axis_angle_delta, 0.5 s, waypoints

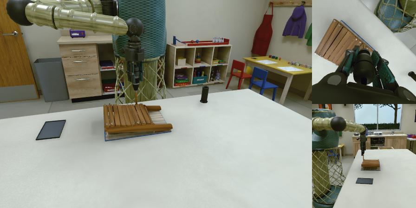R 553 -23 211, 0 0 -100, -58 82 0, 35. Base. Camera 1463 4 517, -89 8 -45, 8 100 2

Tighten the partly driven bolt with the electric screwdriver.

position: -0.1 0.0 -0.1; rotation: 0.00 0.00 -1.00 58.6; gripper: 2.5
base: 0.0 0.0 0.0
